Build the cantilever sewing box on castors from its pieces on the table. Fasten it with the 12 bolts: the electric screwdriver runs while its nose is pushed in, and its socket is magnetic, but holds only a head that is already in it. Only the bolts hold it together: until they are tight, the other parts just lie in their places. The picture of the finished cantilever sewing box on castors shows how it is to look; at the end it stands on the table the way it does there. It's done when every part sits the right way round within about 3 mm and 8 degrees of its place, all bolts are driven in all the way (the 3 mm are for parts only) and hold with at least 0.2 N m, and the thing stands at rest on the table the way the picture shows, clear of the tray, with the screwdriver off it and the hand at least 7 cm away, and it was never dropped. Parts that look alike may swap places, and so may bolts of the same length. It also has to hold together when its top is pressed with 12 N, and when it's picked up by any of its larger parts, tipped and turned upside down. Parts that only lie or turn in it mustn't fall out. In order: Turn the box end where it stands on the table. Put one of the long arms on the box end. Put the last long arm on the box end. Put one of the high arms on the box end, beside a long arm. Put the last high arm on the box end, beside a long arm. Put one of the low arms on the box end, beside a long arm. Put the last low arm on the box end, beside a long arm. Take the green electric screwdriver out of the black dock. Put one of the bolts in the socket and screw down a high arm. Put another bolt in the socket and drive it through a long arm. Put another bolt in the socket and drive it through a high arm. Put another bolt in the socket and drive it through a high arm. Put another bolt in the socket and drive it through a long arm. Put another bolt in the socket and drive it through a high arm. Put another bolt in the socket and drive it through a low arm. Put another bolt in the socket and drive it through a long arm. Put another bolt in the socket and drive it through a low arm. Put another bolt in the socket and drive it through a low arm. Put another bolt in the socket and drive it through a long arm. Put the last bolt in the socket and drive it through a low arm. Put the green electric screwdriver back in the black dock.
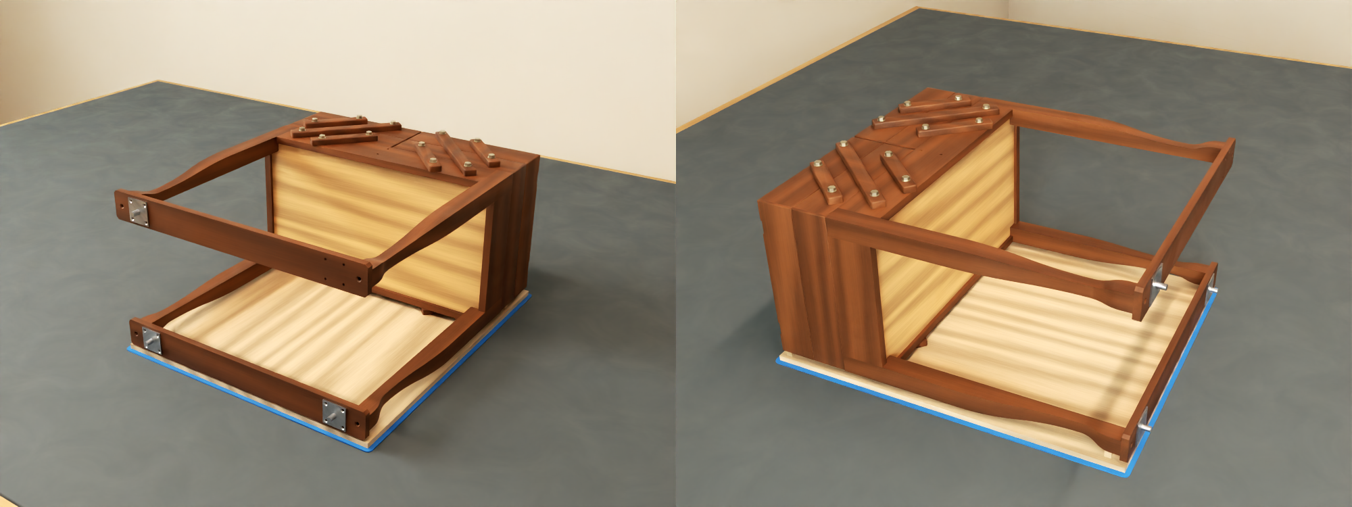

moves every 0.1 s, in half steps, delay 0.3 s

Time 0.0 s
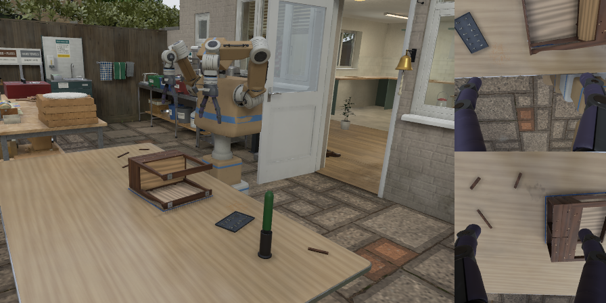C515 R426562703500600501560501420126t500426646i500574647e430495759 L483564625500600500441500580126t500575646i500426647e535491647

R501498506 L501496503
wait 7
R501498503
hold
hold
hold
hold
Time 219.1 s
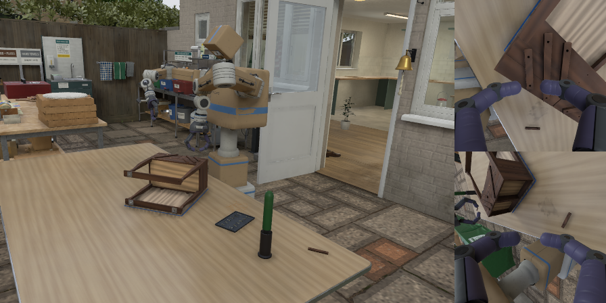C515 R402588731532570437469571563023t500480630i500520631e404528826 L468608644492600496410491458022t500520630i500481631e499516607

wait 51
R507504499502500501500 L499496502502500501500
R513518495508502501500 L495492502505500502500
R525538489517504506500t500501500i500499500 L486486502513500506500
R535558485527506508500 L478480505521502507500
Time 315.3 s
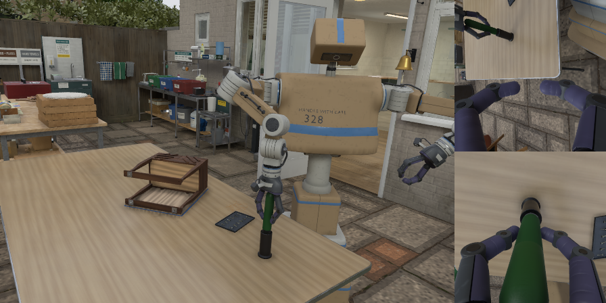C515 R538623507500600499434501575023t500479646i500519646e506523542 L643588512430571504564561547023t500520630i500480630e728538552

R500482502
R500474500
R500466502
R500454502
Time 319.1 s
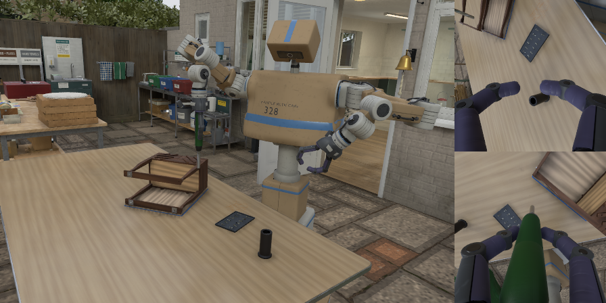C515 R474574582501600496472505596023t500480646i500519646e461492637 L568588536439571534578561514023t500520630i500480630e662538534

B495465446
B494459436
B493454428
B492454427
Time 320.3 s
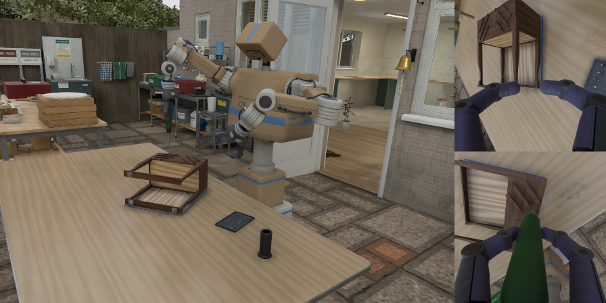C515 R431574661499600496516505599023t500480646i500519646e443492717 L497588579459571557577561479023t500520630i500480630e580538537

hold
hold
hold
hold
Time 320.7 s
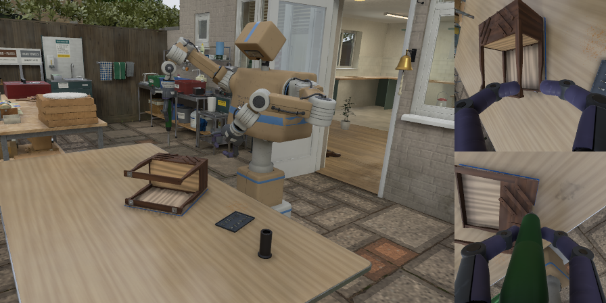C515 R431574661499600496517504599023t500480646i500519646e443492718 L496588579459571558577561479023t500520630i500480630e579538538

hold
hold
hold
hold
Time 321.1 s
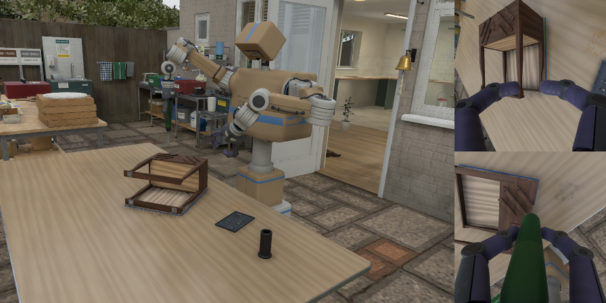C515 R431574662499600496517504599023t500480646i500519646e443492718 L496588579459571557577561479023t500520630i500480630e580538538

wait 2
Lt500503500i500498500
L504506501497500498500t500513502i500486502
L509518497492500495500t500509503i500495502
L516534494483500489500t500509501i500489502
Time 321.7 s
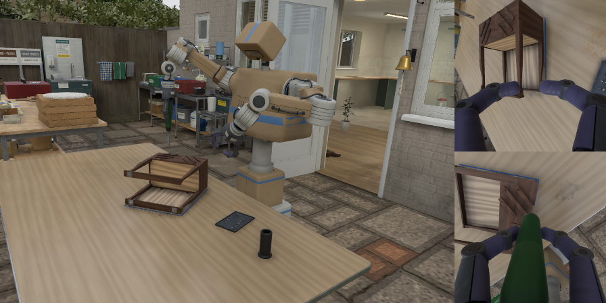C515 R431574662499600496516504599023t500480646i500519646e443492717 L496588579459571557577561479024t500520629i500480630e580538538

L523550491477500485500t500506504i500488511
L528560487472500481500t500508508i500484514
L530564486471500479500t500521513i500479511
L530562486471500479500t500528510i500478505
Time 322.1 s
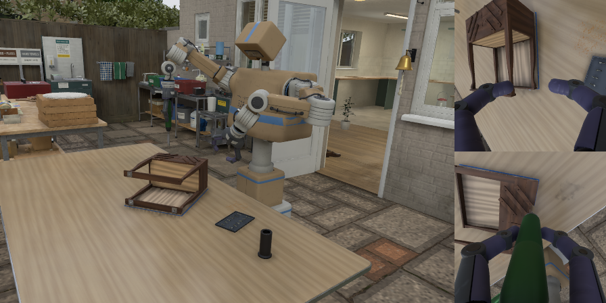C515 R431574662499600496516504599023t500480646i500519646e443492717 L499595577465579550581553473049t500533632i500467635e578538538

L529564485468500479500t500525505i500480501e462500506
L529566488468500479500i500487500e457490508
L529566488468500479500t500506500e451486509
L529566488468500479500
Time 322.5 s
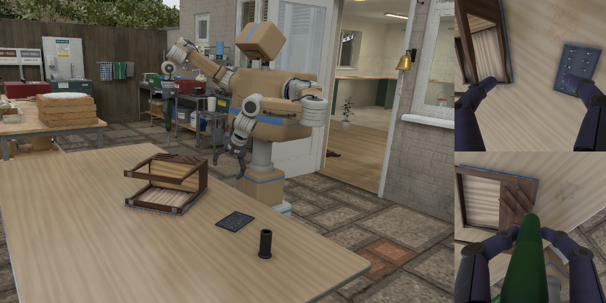C515 R431574662499600496517504599023t500480646i500519646e443492717 L505610573478592532587534464104t500561646i500441647e572539539

L527562489470500480500e440504518
L521560490472500481500e437502523
L517562489477498485500
L513556494485498490500
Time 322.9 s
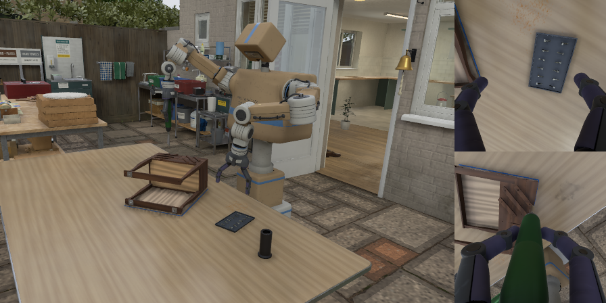C515 R431574662499600496517504599023t500480646i500519646e443492718 L511624570492599512590512459116t500567646i500434647e562538541

L508546498
L502526501
hold
hold
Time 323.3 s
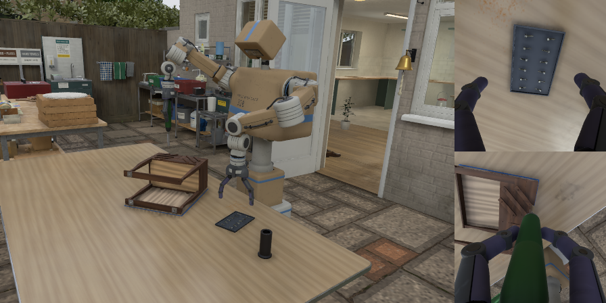C515 R431574662499600496516504599023t500480646i500519646e442491717 L513635568500600500591500459116t500567646i500434647e555541544

hold
hold
hold
hold
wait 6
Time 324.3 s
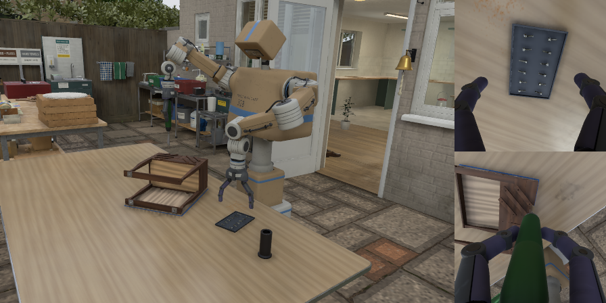C515 R431574662499600496516504599023t500480646i500519646e443491717 L513638568499600500591501459116t500567646i500434647e555543545

hold
hold
hold
hold
hold
hold
hold
hold
Ri500461479
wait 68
L503498502500502500500t500491500i500507500
L504500501500510500500t500493501i500506501
L504502501500520500500t500487502i500518503
L506504499500530500500t500479501i500532501
L507506497500540500500t500479500i500532499
L508506498500544500500t500476497i500535493
Rt500530484 L508506498500546500500t500480495i500525492
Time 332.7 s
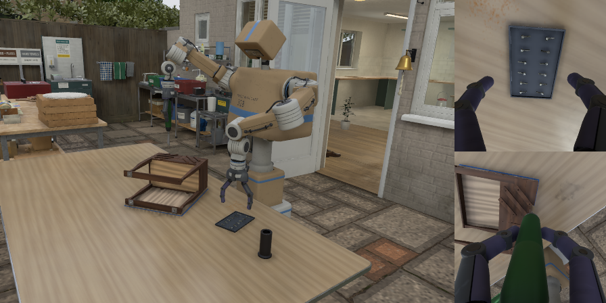C515 R431574662499600496516504599023t500480646i500519646e443491717 L514639568500600500585500447082t500551648i500453649e555544545

L508508498499546502500t500483495i500519492
L508508496499546502500t500484493i500516492
L508508498500546500500t500482486i500519472
L508508498498546499500t500483476i500515473
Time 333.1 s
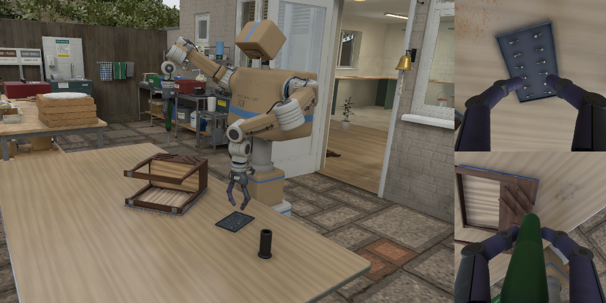C515 R431574662499600496516504599023t500480646i500519646e443491717 L515641567500600500563500423018t500523643i500488641e556544544

L507508500500546500500t500489480i500506484e493494503
L506508499500548500500t500492486i500504493
L507508497500546500500t500493492i500504498
L508508498500546500500t500502503i500490509
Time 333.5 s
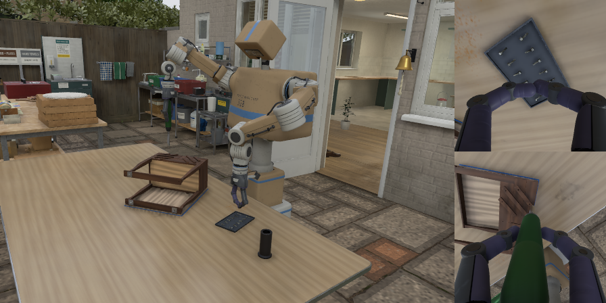C515 R431574662499600496516504599023t500480645i500520646e442491717 L516643566500600500534500406000t500510627i500498622e556543544

L508508498499546502500t500503504i500491508
L507508497499546502500t500503504i500490509
L508508496500546500500
L508508496500546500500
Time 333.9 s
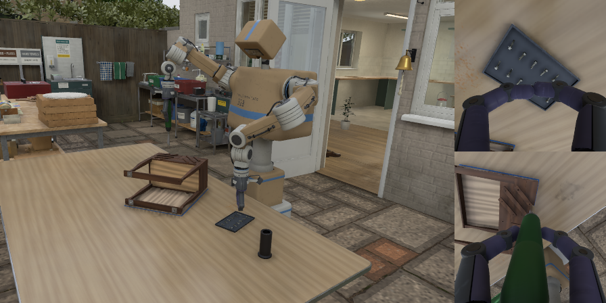C515 R431574662499600496517504599023t500480645i500520646e442491717 L518645566500600500501500400003t500512628i500492626e555543544

L508508498500546500500
L507508500500544500500
L504510501500540500500
L502512501499532502500
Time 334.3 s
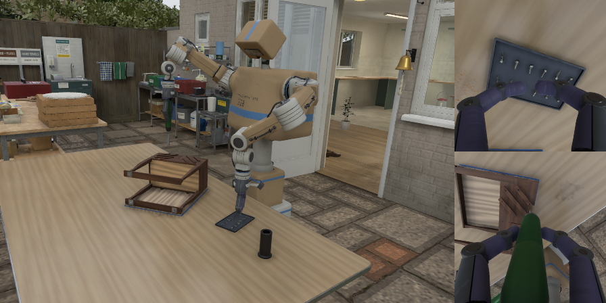C515 R431574662499600496517504599023t500480645i500520646e442491717 L519648565500600500468500405010t500514630i500487631e556543544

L502518504499520502500
L503520502
L503512502
L502502501
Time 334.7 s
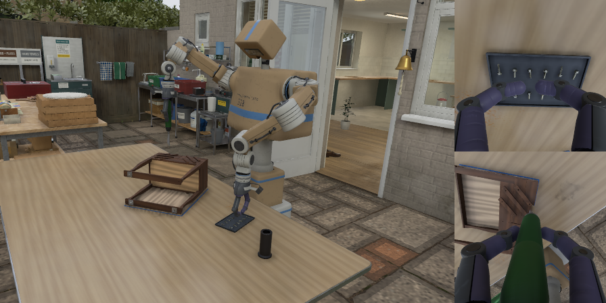C515 R431574662499600496517504599023t500480645i500520646e442491717 L519651565500600500448500415011t500514630i500487631e555545545

hold
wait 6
L501500503500498500500e488498504
L498508503500492500500
L498512503501486498500
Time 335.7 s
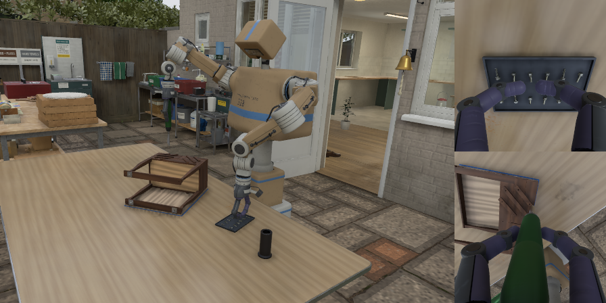C515 R431574662499600496516504599023t500480645i500520646e442491717 L519653565500600500447500415011t500514630i500487631e555546545

L498514503501484498500
L499512502500488500500
L501510503
L502508501
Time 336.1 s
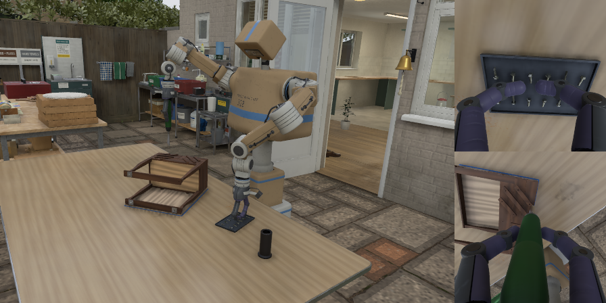C515 R431574662499600496516504599023t500480645i500520646e443491717 L519655565501600500454501411011t500514630i500487631e553547546

L502506501
L502504501
L502502501
L503502502500498500500
